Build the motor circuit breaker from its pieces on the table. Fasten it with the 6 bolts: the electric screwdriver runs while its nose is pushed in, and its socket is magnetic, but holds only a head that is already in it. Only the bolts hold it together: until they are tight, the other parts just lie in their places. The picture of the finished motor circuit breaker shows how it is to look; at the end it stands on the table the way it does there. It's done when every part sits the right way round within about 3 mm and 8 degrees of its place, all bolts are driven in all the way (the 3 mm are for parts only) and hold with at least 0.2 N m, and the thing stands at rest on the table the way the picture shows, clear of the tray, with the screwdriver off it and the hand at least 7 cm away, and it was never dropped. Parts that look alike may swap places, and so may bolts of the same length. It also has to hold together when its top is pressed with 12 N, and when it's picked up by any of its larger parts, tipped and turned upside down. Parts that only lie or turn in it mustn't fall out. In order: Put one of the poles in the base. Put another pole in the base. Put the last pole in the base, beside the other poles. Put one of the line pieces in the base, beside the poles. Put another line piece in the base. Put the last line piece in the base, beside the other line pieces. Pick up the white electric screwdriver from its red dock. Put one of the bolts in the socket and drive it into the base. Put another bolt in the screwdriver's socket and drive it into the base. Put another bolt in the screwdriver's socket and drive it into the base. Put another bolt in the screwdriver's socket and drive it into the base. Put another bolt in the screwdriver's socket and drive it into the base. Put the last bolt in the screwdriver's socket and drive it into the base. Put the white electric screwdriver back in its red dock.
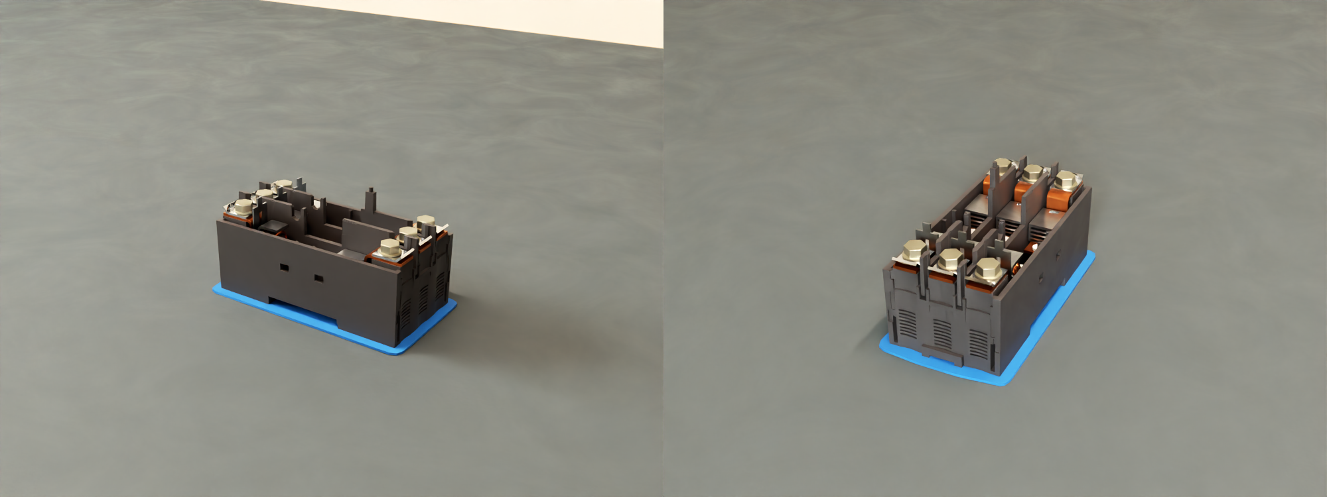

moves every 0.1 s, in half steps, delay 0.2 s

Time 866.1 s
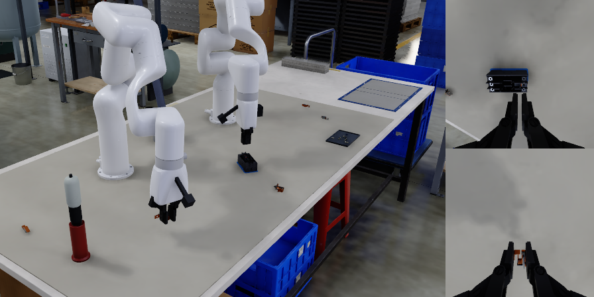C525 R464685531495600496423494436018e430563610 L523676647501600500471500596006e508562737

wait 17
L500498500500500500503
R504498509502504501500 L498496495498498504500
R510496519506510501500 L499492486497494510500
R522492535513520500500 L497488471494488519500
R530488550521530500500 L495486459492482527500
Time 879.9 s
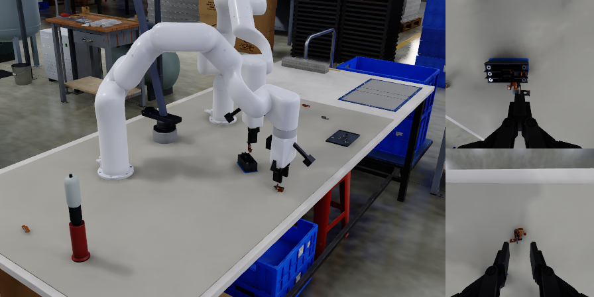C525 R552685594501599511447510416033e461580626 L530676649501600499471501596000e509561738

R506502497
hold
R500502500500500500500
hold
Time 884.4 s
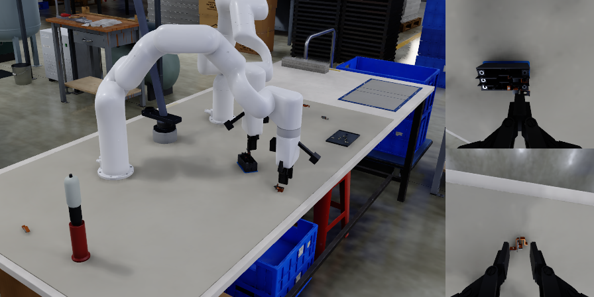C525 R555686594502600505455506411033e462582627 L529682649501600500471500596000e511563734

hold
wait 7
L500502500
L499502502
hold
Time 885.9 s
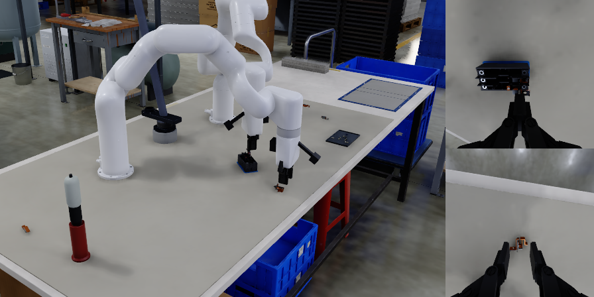C525 R555686594502600505455506411033e462582627 L529682649501600500471500596000e511563734

L500498500
L501498498
hold
L502500496
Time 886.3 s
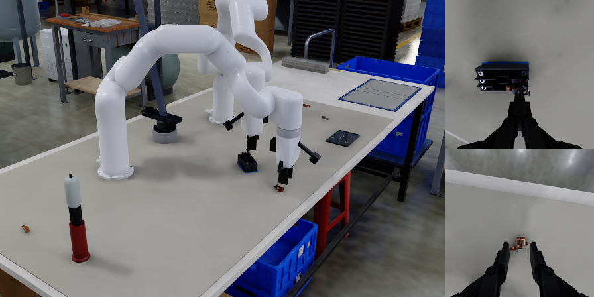C525 R555686594502600505455506411033e462582627 L529683649501600500471500596000e511563734

L501502498
hold
L500502500
L500504500
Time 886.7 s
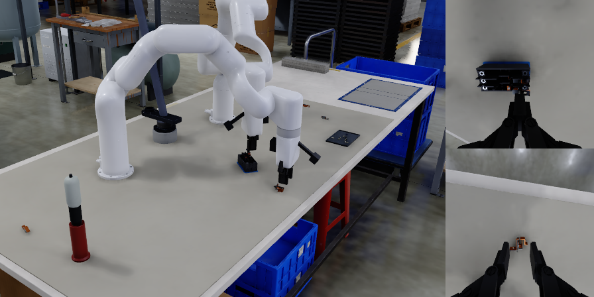C525 R555686594502600505455506411033e462582627 L529683648501600500471500596000e511563733

L500506500
L500508500
L500510500
L500510500
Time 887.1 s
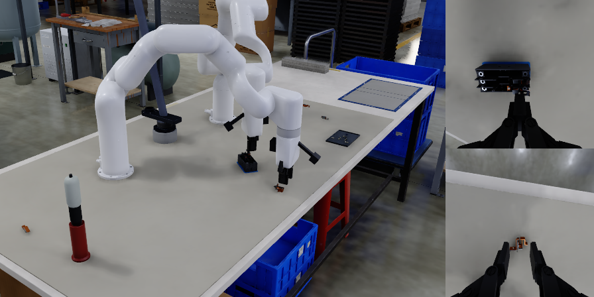C525 R555686594502600505455506411033e462582627 L529683648501600500471500596000e511563733

L502508501
L500506500
L500506500
L498504499498500499500
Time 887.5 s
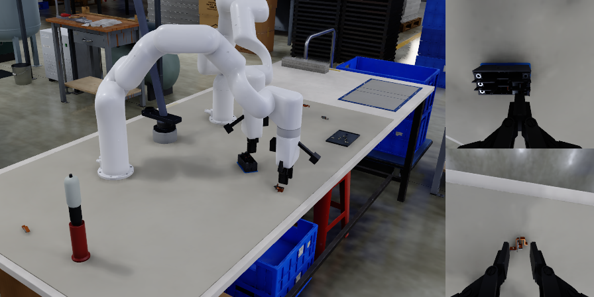C525 R555686594502600505455506411033e462582627 L529686648501600500471500596000e511564732

hold
hold
hold
hold
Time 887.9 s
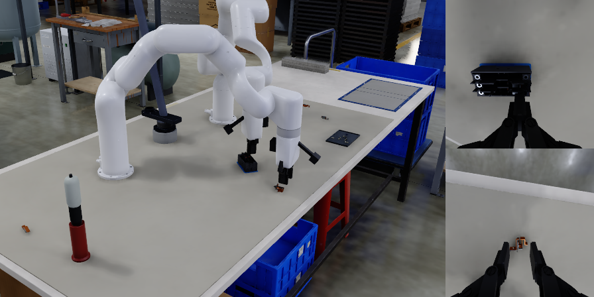C525 R555686594502600505455506411033e462582627 L529686648501600500471501596000e511564731

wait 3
L500502500500500500514
hold
L500500500
L500496500
L500488500500500500490
L500478500
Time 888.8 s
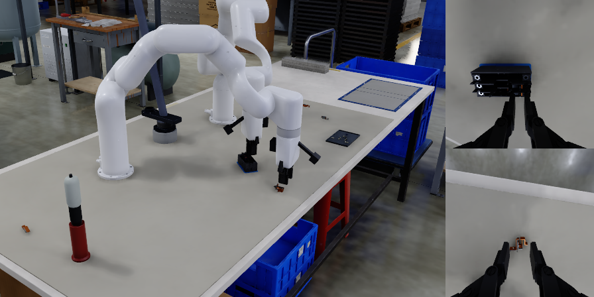C525 R555686594502600505455506411033e462582627 L529686648501600500471501596018e511564731

L500470500
L502464501
L502464501
L500472500
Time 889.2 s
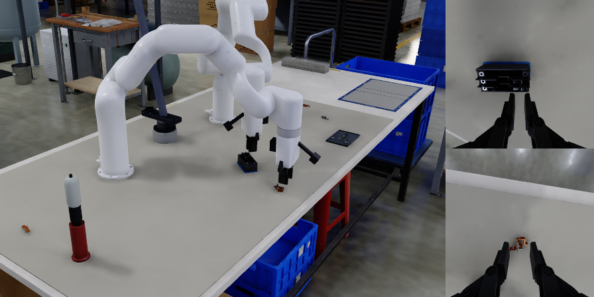C525 R555686594502600505455506411033e462582627 L529682648501600500471501596010e510563734

L499484502
hold
hold
hold
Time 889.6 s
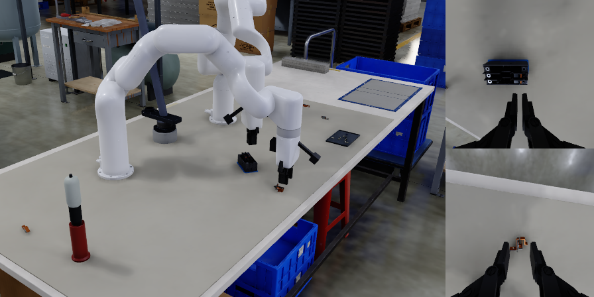C525 R555686594502600505455506411033e462582627 L529676649501600500471501596007e509561737

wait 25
R500504500
R499510502
R497520501
R497528501
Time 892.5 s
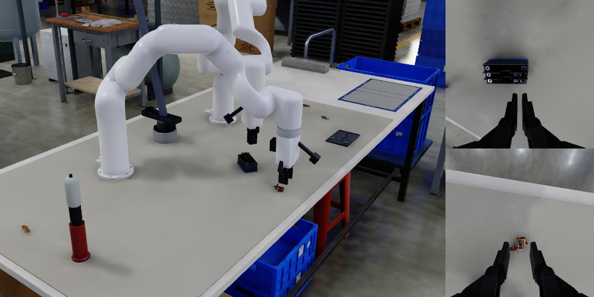C525 R555686594503600505455506411033e462582627 L529676649501600500471501596007e509561738

R498534499
R500532500
R501524498
R501516498
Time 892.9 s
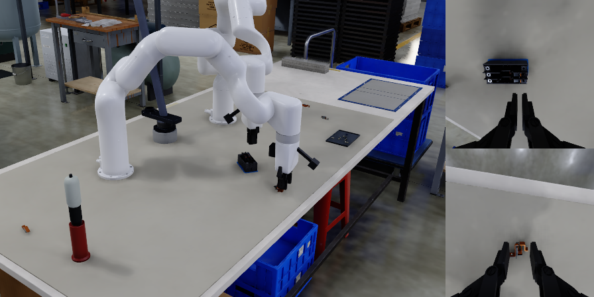C525 R554692595502600505456506411033e464584627 L529676649501600500471501596007e509561738

R502508501
R500506500
R500504500
hold
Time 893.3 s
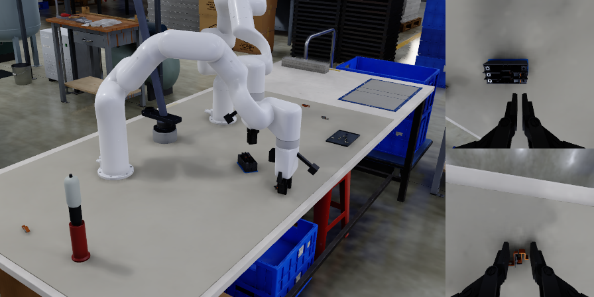C525 R555695594502600505456506411033e466586627 L529676649501600500471501596007e509561738

R500500500500500500467
hold
hold
hold
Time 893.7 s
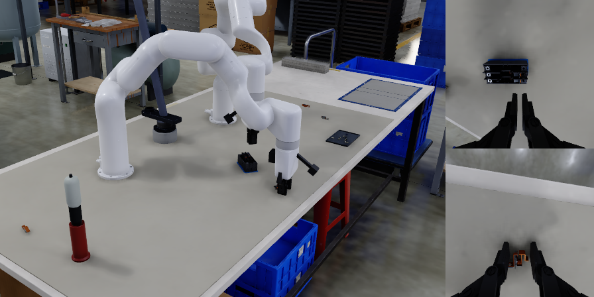C525 R555696594502600505455506411033e466586627 L529676649501600500471501596007e509561738

hold
hold
hold
hold
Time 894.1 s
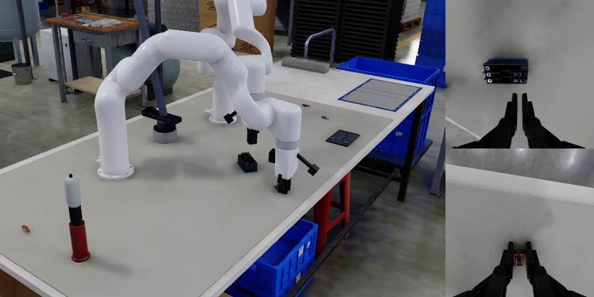C525 R555696594502600505456506411018e466586627 L529676649501600500471501596007e509561738

hold
R500498500
R500494500
R500482500
R502470501
R501462503
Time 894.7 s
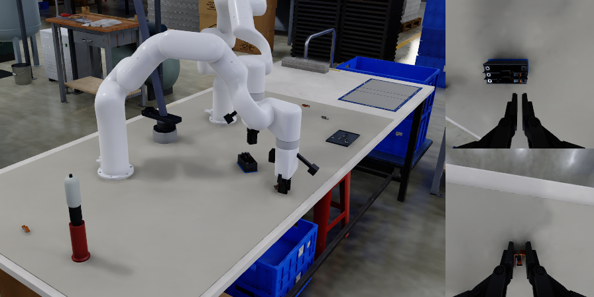C525 R555696594502600505456506411018e466586627 L529676649501600500471501596007e509561738

R499460502
R500470500
R501480498
R502490501
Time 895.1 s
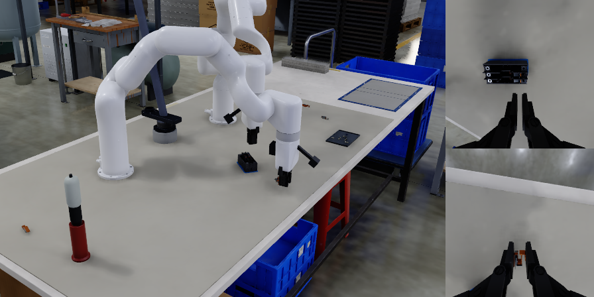C525 R555688595503600505456506411018e463583627 L529676649501600500471501596007e509561738

hold
R500498500
hold
hold
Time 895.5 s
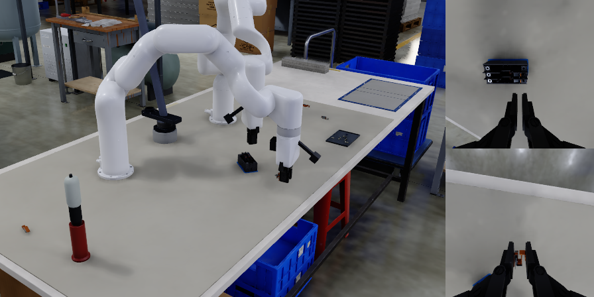C525 R555685595502600505456506411018e462582627 L529676649501600500471501596007e509561738

hold
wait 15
R500500500502500501500
R495496504504502505500 L497496496499494502500
R487492507507504508500 L497490494498488504500
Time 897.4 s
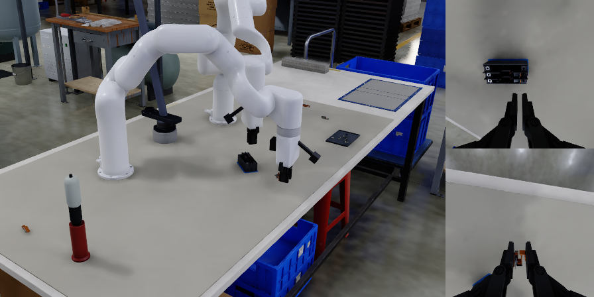C525 R555685595502600505456506411018e462582627 L529676649501600500471501596007e509561738

R476484514514510517500 L491482491496478503500
R463478518521514525500 L486476488495466504500
R449470527529520534500 L481468481493452508500
R440464536536524542500 L480460478493442510500
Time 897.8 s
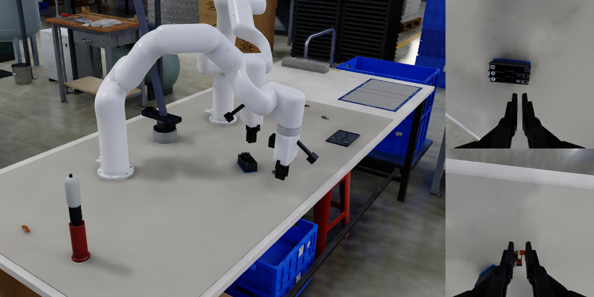C525 R551683597494599513450508414018e462582626 L528674647500600498459502591007e509561738

R432462538541528547500 L478456474491436509500
R427460542545530552500 L474454472490432510500
R428460541547530553500 L473458474490432510500
R429464543547530553500e516530461 L476456473490430510500
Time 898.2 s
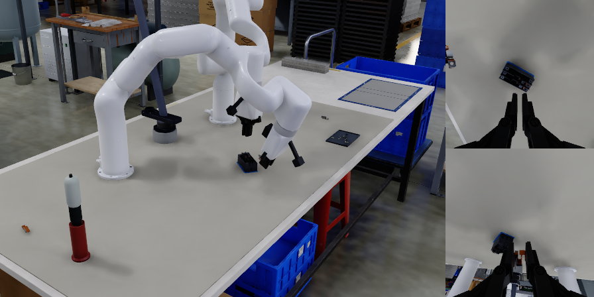C525 R537676604471587540432511427018e464584620 L523665642496599490424503564007e507560742

R431468540544528549500 L474460477490430510500
R435472540542528548500 L475460475490432510500
R442476532536524542500 L473464474490434510500
R452482531533520536500 L478466474490434510500
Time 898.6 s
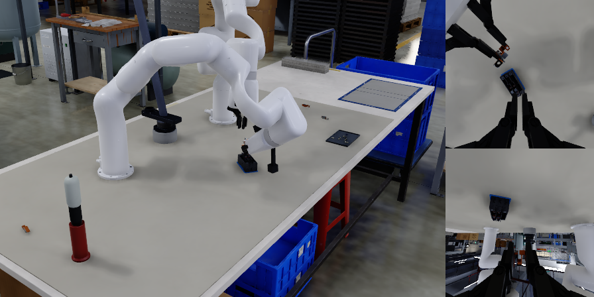C525 R523668613457556571416503446018e466588612 L518656636496598480401499517007e505559746

R467486523523514524500 L482472479493442510500
R480494512514510517500 L484476482494456506500
R489496508 L488482489495468504500
R496500503503502504500 L491488491496478503500
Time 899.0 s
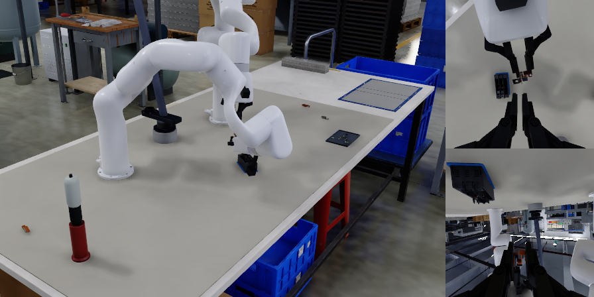C525 R514664619457530585410493457018e466589608 L513649631499596473404492473007e503559748

L496496495
hold
R500500500 L500500500500500500500
hold
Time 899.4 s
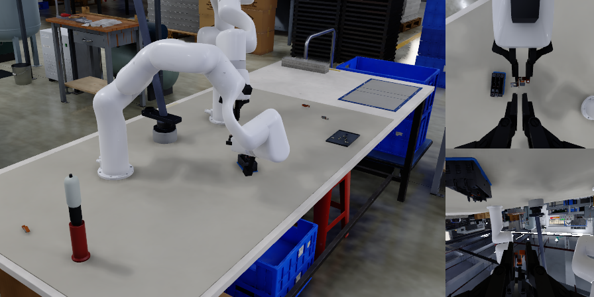C525 R513664619458527587409491459018e466589607 L511647630502596471409490460007e503559748

hold
L500500500
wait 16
L500504500
L501508498
L502516496
L501522494
L501526494
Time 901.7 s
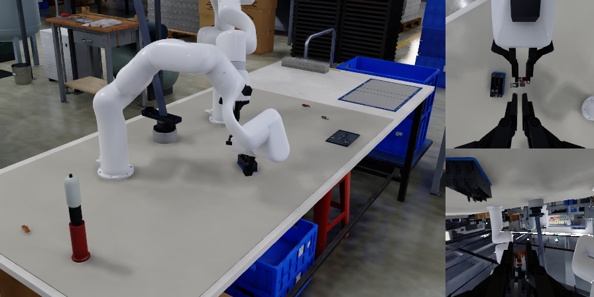C525 R513664619458527587409491459018e466589607 L511648629502596471409490460007e503559748

L501524494
L501516494
L499510497
L500506500
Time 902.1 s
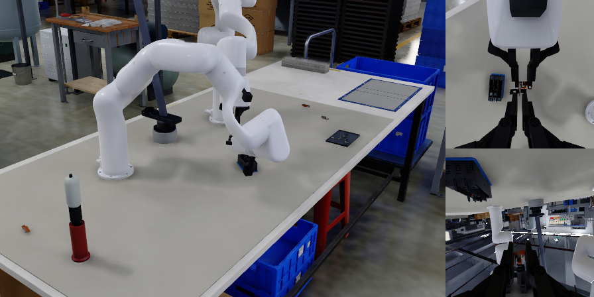C525 R513664620458527587409491459018e466589607 L512653628502596471409490460007e504559745

hold
hold
L500500500500500500493
hold
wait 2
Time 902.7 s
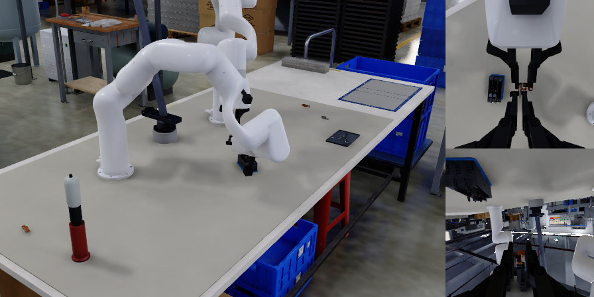C525 R513664619458527587409491459018e466589607 L512654628502596471409490460007e504560744

hold
hold
hold
hold
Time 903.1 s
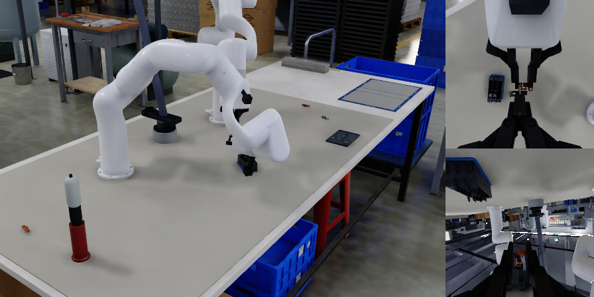C525 R513664619458527587409491459018e466589607 L512654628502596471409490460000e504560744

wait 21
R500500500500500500515
hold
hold
hold
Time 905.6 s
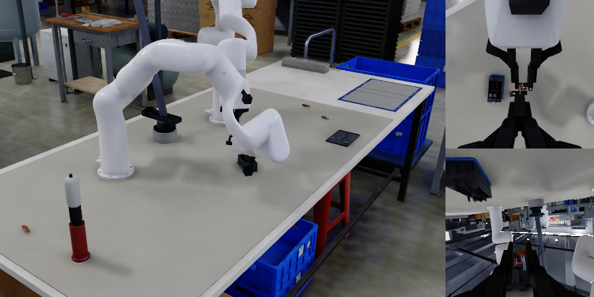C525 R513664619458527587409491459021e466589607 L512654628502596471409490460000e504560744

hold
R502500496
R502498492
R504494484
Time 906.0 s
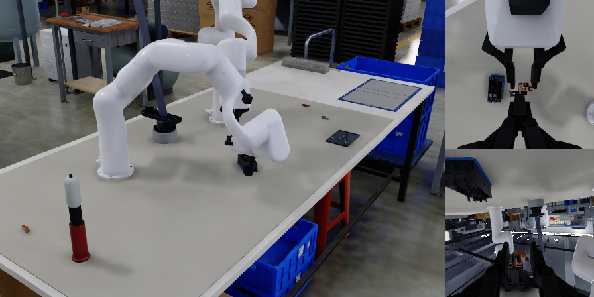C525 R513664619458527587409491459033e466589607 L512654628502596471409490460000e504560744

R505492478
R499492472
R489492467 L500500500500498500500
R472490464 L501502503500494500500
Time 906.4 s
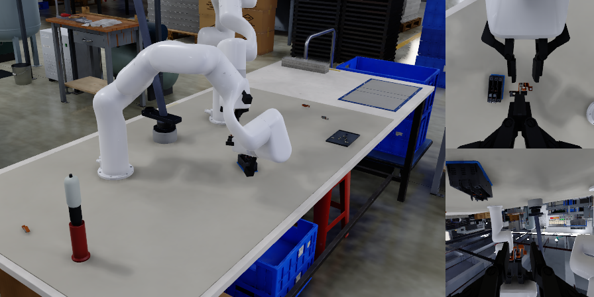C525 R514663616458527586409491459033e466591606 L512654628502596471409490460000e504560744

R456490465 L502506505502486501500
R441496466 L502512508504474505500
R434500471e482476504 L504518514506462506500
R439500478 L507524520507450508500
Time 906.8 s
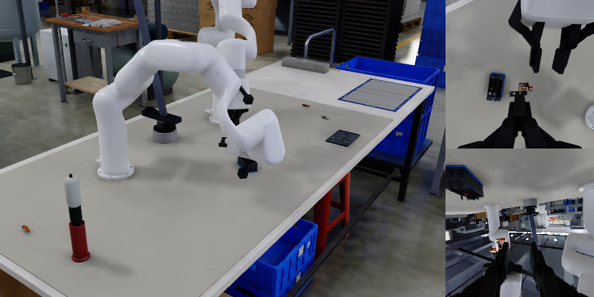C525 R506661608458527587409491459033e464589603 L512655628503596472413489453000e504560744

R450500487 L507528524510440510500
R463502489 L512534529512432511500
R478502495 L510534528510432510500
L512536529512430511500
